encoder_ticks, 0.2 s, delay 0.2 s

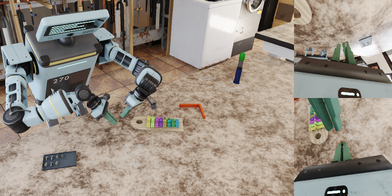R joints 100 24 -66 108 -125 71 28, 557 19 117, 42 50 -75, 75 -66 -1, 4. L joints 113 14 -60 58 101 -106 69, 584 61 159, -35 -42 -84, 41 -87 26, 16. Torso joints 323. Base. Camera 1482 -535 915, -66 54 -53, 62 78 3
3181,2325,1294,3274,631,2859,2364,4,3332,2206,1363,2703,3196,843,2832,16,323,0,0,2048

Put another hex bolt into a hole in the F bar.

3180,2322,1292,3276,622,2848,2355,0,3306,2202,1365,2731,3192,866,2844,16,323,0,0,2048
